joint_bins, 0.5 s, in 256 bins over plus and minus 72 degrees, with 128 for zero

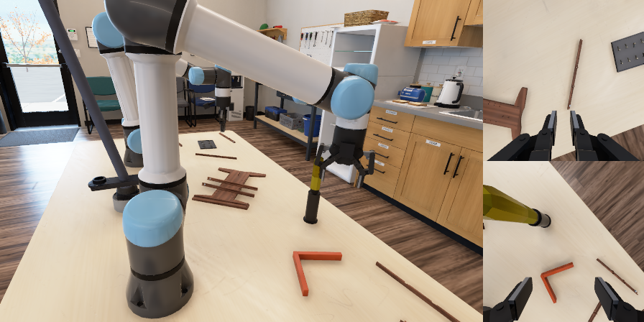R joints -16 1 110 110 90 -62, 549 -417 209, -1 0 -100, 72 -69 -1, 85. L joints -5 -9 123 114 90 -31, 461 321 179, 0 -1 -100, 43 90 -1, 20. Camera 38 -926 521, 36 85 -37, 92 -38 3

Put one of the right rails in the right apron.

110 140 127 139 127 73 254 116 134 148 154 128 100 60
